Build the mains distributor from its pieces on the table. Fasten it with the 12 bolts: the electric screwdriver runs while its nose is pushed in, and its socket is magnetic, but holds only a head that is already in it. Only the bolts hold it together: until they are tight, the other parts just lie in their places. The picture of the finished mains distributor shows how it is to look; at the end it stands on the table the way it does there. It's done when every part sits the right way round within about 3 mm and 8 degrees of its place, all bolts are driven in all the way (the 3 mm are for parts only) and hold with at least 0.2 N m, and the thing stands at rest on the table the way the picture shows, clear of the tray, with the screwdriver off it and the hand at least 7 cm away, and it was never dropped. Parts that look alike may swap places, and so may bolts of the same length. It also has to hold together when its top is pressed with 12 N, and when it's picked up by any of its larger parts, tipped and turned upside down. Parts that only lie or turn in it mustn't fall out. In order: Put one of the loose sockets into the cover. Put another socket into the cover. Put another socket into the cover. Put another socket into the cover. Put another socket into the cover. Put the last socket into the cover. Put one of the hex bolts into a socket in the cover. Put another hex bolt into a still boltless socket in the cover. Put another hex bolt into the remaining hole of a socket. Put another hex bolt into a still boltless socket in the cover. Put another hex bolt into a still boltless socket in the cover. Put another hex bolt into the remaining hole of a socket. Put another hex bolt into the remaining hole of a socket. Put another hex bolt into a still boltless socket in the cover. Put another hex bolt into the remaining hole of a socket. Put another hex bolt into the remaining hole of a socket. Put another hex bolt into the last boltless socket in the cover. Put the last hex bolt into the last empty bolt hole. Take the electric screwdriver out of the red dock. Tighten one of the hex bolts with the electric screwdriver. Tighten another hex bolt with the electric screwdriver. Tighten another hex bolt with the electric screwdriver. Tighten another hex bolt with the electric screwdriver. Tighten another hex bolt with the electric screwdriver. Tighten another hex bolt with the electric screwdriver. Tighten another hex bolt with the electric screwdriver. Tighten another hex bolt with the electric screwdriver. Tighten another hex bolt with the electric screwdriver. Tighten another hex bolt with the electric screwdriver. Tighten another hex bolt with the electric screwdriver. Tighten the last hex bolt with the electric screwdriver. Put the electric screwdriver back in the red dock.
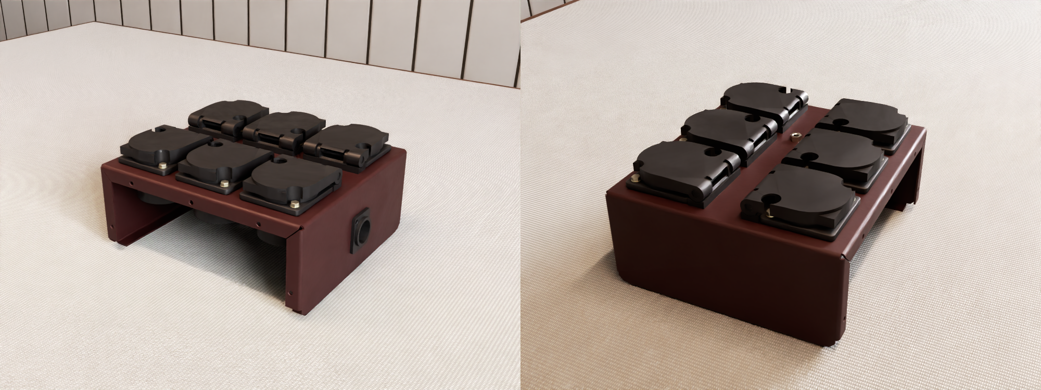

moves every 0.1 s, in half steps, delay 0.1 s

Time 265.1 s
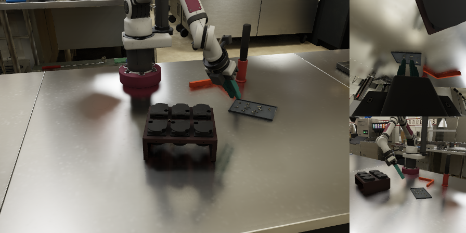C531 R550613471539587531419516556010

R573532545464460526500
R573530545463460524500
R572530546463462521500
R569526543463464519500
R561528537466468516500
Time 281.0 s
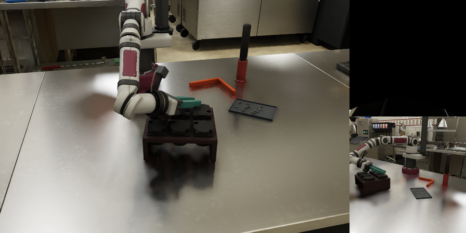C531 R515608453567532567430498571012

hold
hold
hold
hold
hold
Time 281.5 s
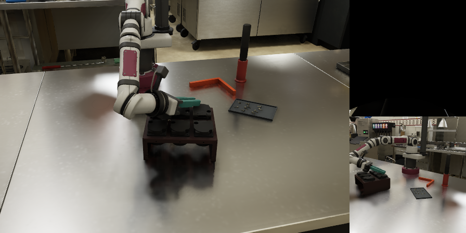C531 R515608453567532567430498571009

hold
hold
hold
hold
hold
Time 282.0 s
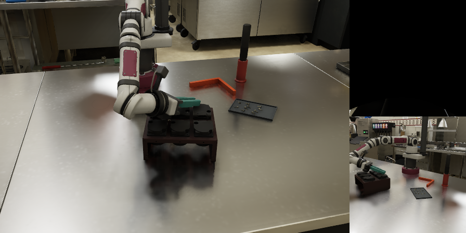C531 R515608453567532567430498571009

hold
hold
hold
hold
hold
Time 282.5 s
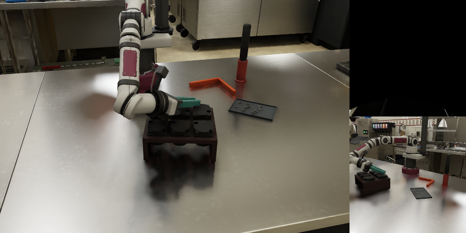C531 R515608453567532567430498571009

hold
hold
hold
hold
hold
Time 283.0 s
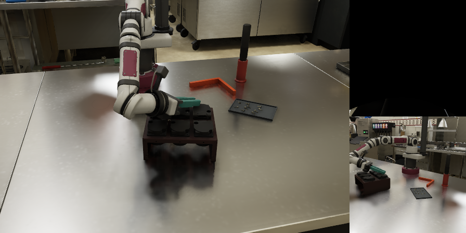C531 R515608453567532567430498571009

hold
hold
hold
hold
hold
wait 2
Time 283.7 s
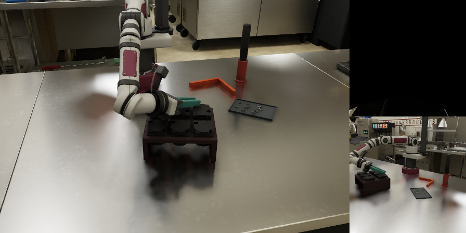C531 R515608453567532567430498571009

hold
hold
hold
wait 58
R504494502497496500500
R510486505492492499500
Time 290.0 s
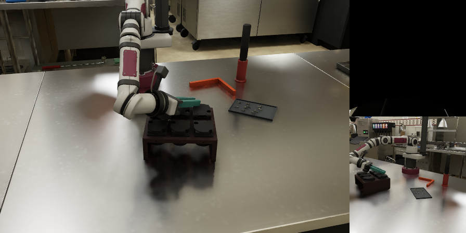C531 R515608453567532567429499571009

R518484511483484499500
R529488518476478500500
R538496525467470499500
R546504532462464499500
R551510535461462497500
